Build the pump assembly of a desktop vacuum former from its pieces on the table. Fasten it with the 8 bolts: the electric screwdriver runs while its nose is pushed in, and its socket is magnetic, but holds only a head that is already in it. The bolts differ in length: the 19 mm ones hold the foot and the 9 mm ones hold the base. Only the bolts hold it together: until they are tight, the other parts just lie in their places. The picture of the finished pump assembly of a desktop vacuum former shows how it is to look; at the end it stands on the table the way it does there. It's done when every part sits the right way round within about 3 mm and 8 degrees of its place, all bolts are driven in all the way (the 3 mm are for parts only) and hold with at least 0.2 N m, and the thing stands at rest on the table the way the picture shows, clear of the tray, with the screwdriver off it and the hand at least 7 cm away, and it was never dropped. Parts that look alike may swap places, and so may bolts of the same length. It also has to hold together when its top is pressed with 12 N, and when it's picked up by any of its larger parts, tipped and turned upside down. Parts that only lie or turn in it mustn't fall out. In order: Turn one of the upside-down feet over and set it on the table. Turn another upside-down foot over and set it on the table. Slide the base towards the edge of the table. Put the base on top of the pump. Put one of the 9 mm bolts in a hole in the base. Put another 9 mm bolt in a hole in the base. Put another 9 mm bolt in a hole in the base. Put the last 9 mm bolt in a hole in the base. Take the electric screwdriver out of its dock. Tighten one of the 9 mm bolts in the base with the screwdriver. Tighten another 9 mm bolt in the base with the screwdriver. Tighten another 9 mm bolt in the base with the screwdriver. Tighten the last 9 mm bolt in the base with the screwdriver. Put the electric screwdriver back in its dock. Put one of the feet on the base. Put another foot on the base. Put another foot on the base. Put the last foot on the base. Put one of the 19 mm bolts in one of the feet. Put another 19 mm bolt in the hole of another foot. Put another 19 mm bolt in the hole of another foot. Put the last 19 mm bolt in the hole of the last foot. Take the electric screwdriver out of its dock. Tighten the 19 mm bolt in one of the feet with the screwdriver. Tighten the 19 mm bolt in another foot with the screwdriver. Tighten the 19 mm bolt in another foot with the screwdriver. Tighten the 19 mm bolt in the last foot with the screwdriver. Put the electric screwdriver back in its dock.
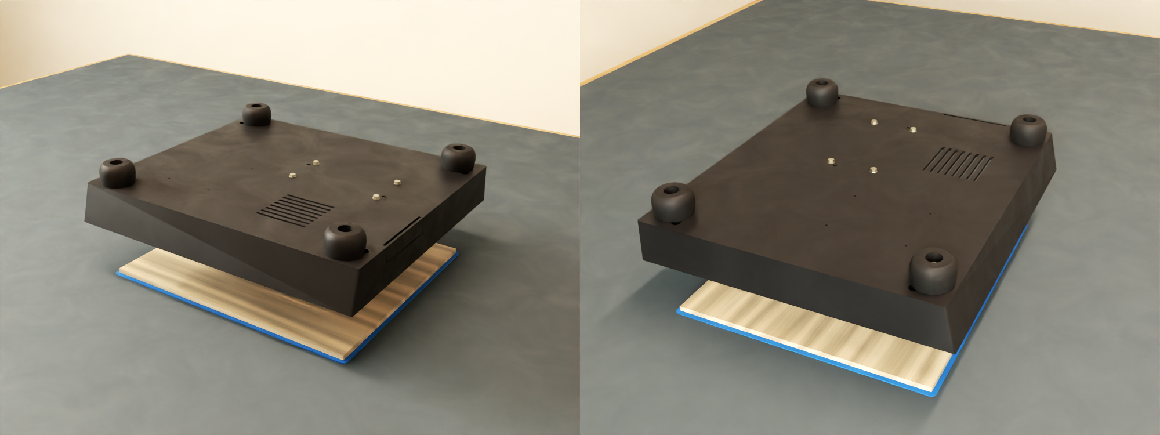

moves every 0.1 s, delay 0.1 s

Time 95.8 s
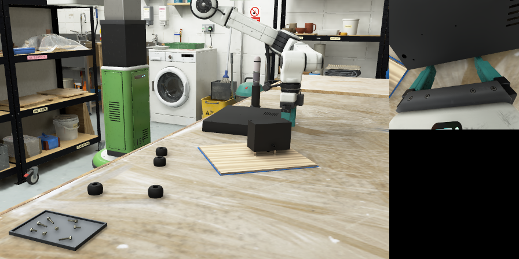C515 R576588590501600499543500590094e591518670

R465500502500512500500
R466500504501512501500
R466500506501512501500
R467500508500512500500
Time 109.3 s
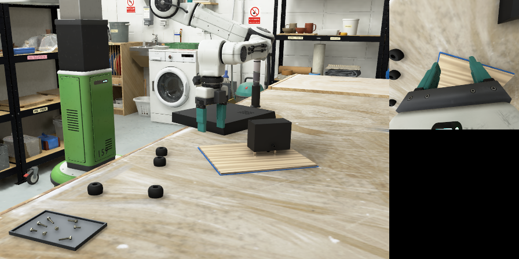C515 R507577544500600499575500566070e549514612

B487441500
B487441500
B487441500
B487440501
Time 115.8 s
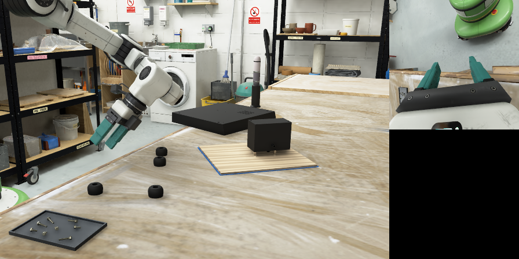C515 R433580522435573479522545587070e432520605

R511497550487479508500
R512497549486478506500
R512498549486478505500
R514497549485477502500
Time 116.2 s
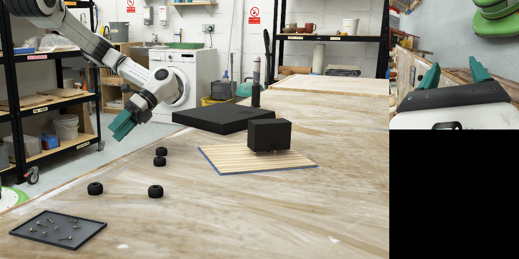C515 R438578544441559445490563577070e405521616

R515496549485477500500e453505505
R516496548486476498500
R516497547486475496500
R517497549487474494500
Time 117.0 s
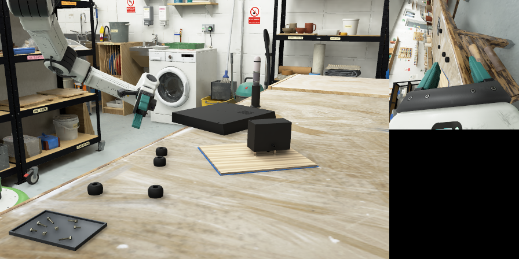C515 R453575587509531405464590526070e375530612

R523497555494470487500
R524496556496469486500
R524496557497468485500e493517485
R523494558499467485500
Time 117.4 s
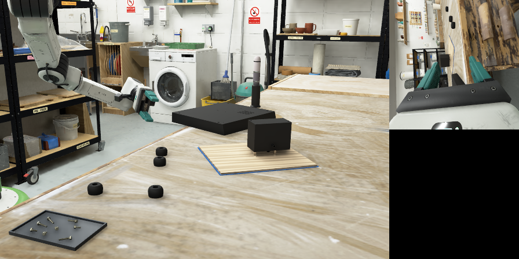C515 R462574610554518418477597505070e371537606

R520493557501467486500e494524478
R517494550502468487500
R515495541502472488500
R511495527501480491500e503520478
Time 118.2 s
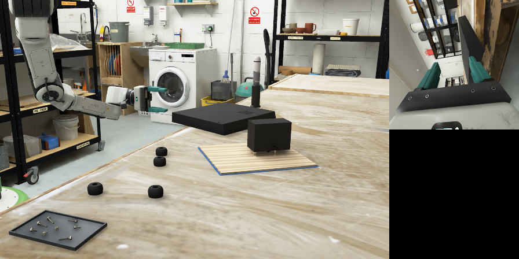C515 R470570636592500460500600500070e370550593

hold
R501500500
hold
hold
hold
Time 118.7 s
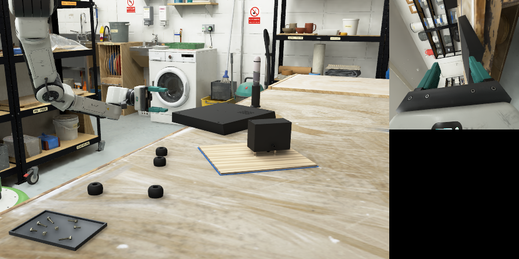C515 R470570636592501460499600500070e370550593

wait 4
R501504498
R503510497
R505519496
R505527497
R510529494
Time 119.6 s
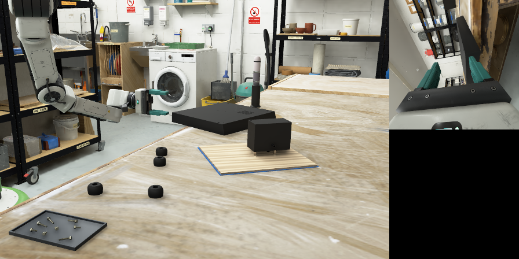C515 R471576635592500460500600500070e374551592

R516525492
R522517490
R525508490500500500500
R522502491
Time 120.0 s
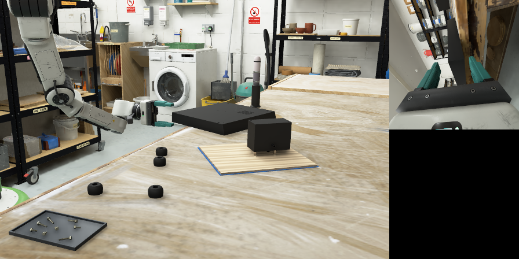C515 R479585631591500459500600500070e383553592

R515500493
R508499495
hold
hold
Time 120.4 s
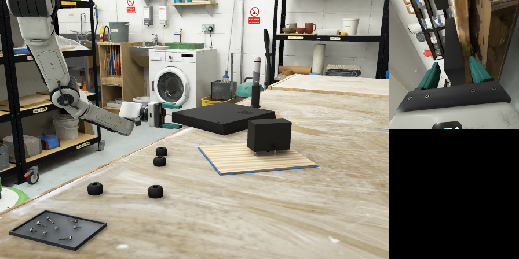C515 R484586629591500459500600500070e385554591

R499500501500500500460
R500500500500500500460
R500500500500500500460
hold
hold
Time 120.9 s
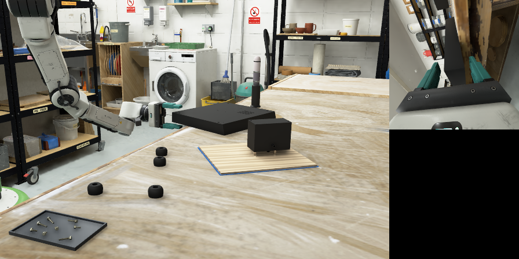C515 R484586629591500460500600500069e385554591

R500499500500500500460
R500499500500500500460
R500500500500500500460
R500499500500500500490
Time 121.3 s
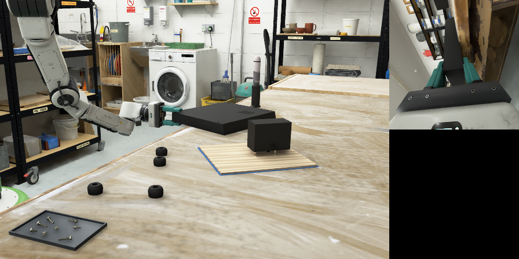C515 R484586629591500460500600500043e385554591

R500499500500500500490
R500499500500500500490
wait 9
R499499500
R499496500
R499492501
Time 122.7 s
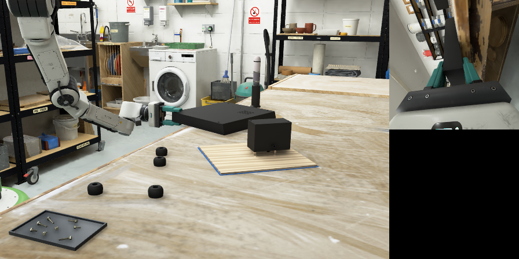C515 R484585629591501459499600500043e384554591

R500488501
R500486500
R500487499
R500490499
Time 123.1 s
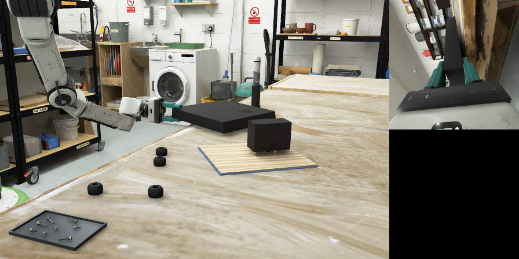C515 R484581629591502460498600500043e382553591

hold
R499497499500500497500
R499498499500500496500
hold
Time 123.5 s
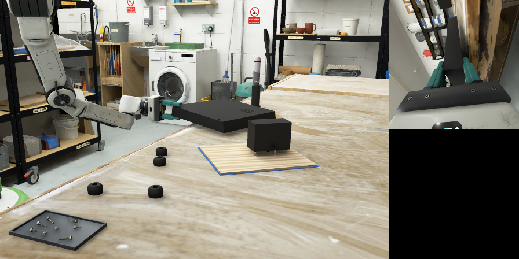C515 R484580629592501460499600500043e381554590

R500499500
hold
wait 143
R500497500
R500496499499500497500
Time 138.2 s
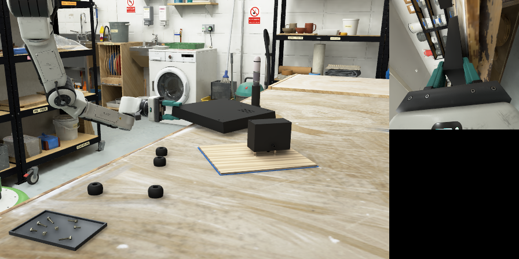C515 R484580629592500460500600500043e382554590

R500495499499500496500
R500494500499500495500
R499493500499500494500
R500494500498500494500
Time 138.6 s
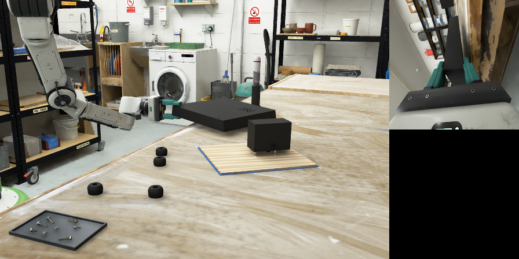C515 R484579629592498460501600499043e382554590

R500494499498500494500
R500495499
hold
R500497500500500497500
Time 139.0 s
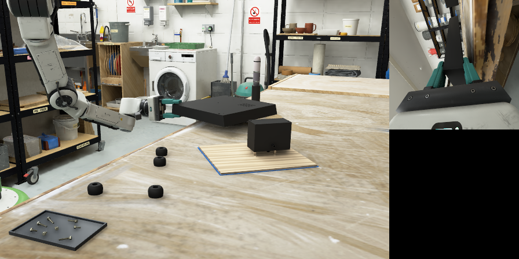C515 R484577629591493460506600497043e383555589

hold
hold
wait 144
R499497500
R499493500e500494500
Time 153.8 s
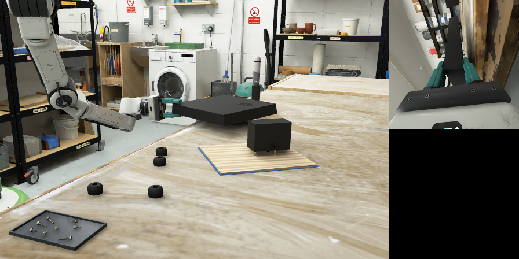C515 R484577629591493460506600496043e383554590

R500486500e500487500
R500479499e501481499
R500475499e502476499
R500470499e503472498
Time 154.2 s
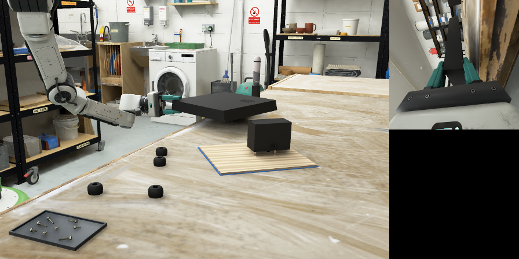C515 R484571629591493460506600496043e382547590

R500466500e503468498
R499464499e504463497
R499463500e505458497
R499462499e507455495
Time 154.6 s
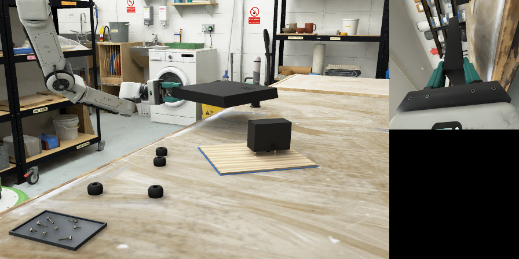C515 R484557629591493459506600496043e381536591

R499463499500499497500e510452494
R499466498e512451492
R499470499e514451491
R499475498e515454490
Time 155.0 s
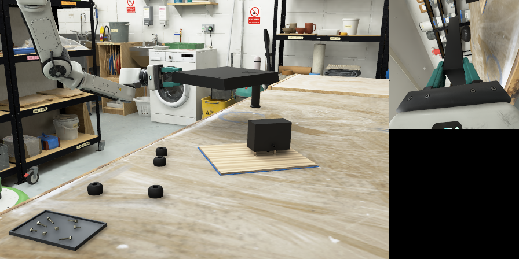C515 R485543629591492459507600496043e379525592

R499480498e515459490
R499487498e515466490
Re514475491
Re511484492
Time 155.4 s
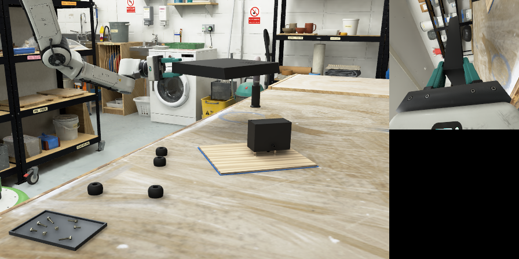C515 R485537629591493459507600496043e381516591

hold
hold
hold
hold
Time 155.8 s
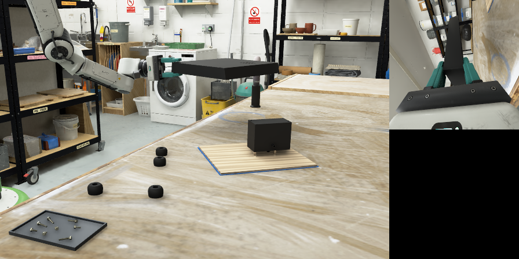C515 R485537629591493460506600496043e383514590

hold
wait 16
R500498499
R501499497500501497500
R502499493500503497500
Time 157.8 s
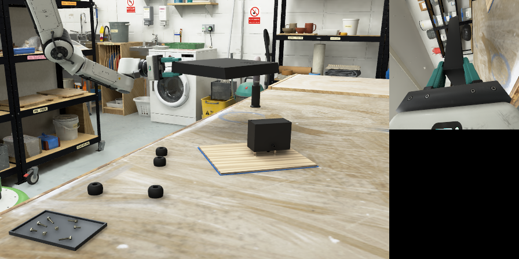C515 R485537629591493460506600496043e383514590

R504499488500505497500
R506500484501506497500
R507500479500507497500
R508500474500509497500
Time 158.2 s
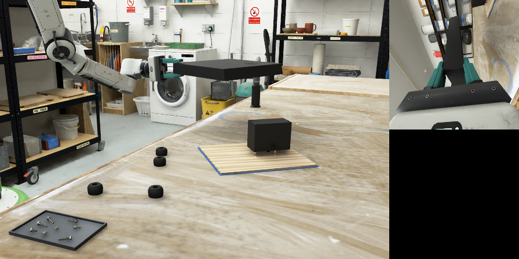C515 R487538623588493453506600497043e385514590

R510500468500510497500
R511501464500510497500
R510501462500509498500
R509501461499509497500
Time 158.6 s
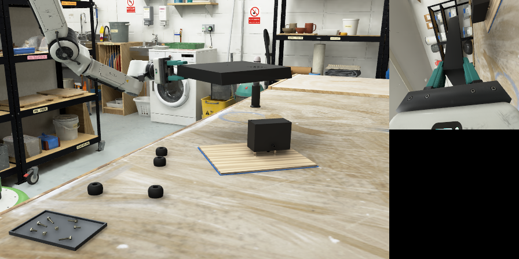C515 R491539610580493441506600496043e389515589

R508502460499509497500
R509502459499509497500e505503493
R509501460499508497500
R508501461499508497500
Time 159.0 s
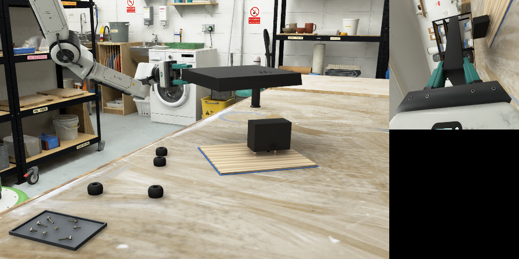C515 R495540593572493431506600495043e391517586

R508503459499507497500
R508503457499507498500
R508504457499506498500
R508504456499506497500
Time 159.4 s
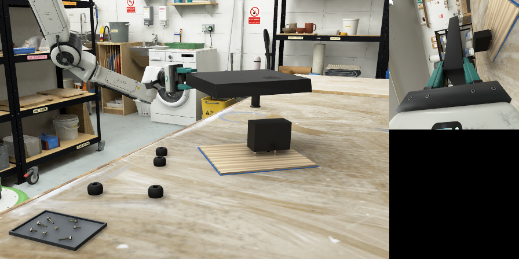C515 R499542576564493424505600495043e393520581

R507504455498505497500e504507486
R506503453498504497500
R503503452
R502505453499502497500
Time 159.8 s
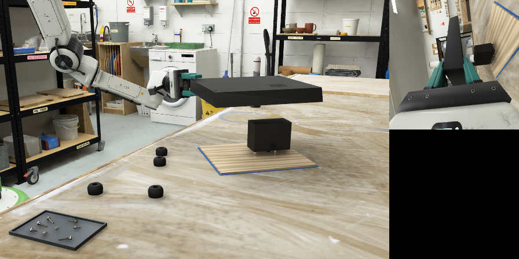C515 R502545559560492420505600494043e394522577

R501510464
R500517477
R499522489
R499522496
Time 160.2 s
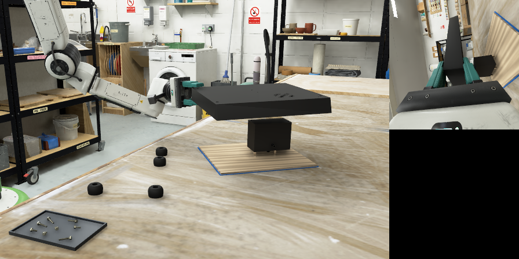C515 R503551543558492419506600494043e395526567

R500516500
R500508500
R500502501
R500499501498500498500
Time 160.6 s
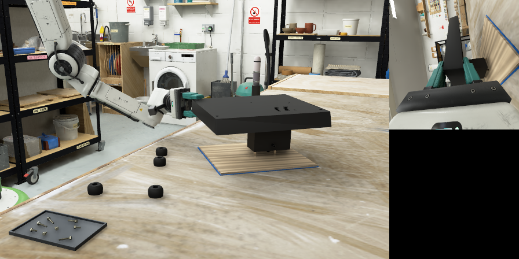C515 R503557543558492419505600494043e398526567

hold
hold
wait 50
R499499499
R498502499
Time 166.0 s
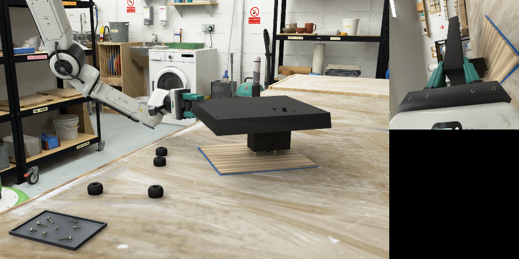C515 R503558543558492419505600494043e398526567

R498506499
R499512498
R499516498
R499515499499500499500
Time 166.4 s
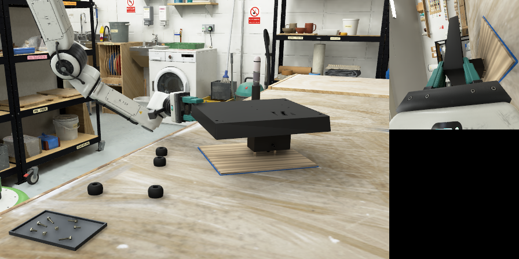C515 R502561542558492419505600493043e400526566

R500512501
R500507501
R499504500
Re501498502
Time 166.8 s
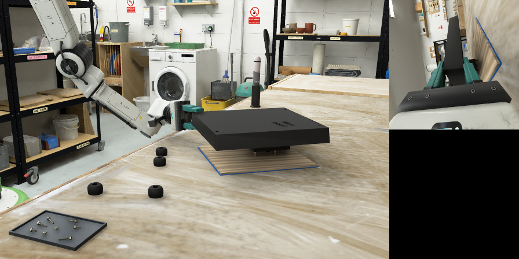C515 R503568542558492419504600494043e404525566

hold
hold
hold
hold
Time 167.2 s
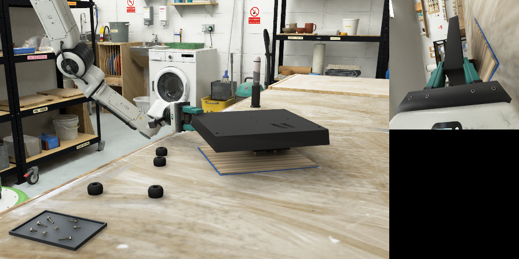C515 R502568543558493419504600494043e404525567

hold
hold
R499498499498500497500
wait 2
R500497500
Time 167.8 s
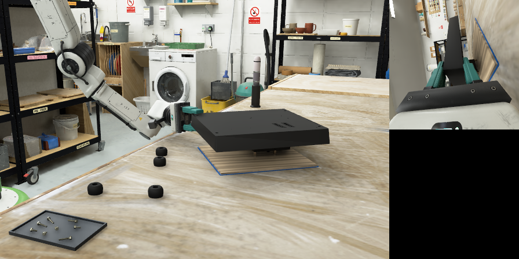C515 R502568542558492419505600493043e405525567

hold
R499498500
R499499499
R500500499
R501500499
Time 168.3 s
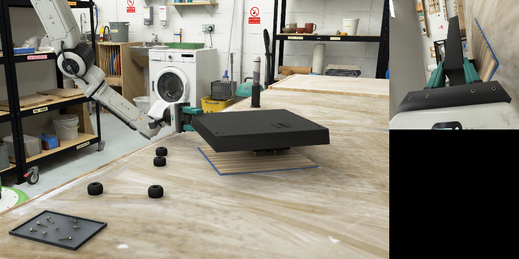C515 R503569542558492419505600493043e405525567

R501499500
R500498502
R498498503
hold
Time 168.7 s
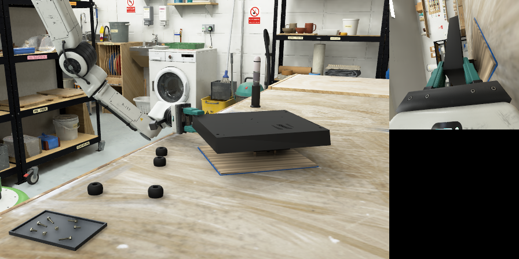C515 R503569543558492419505600493043e407524567

R497497499
R497497497
R498497496
R500498495
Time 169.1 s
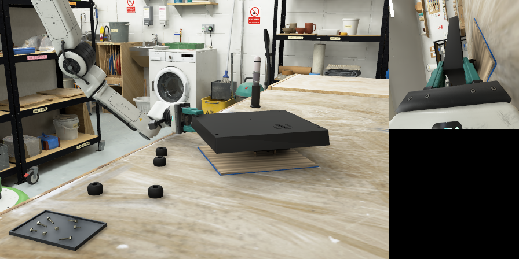C515 R502569542559492419505600493043e405525566

hold
R501498500
R501498502499500499500
R500498503
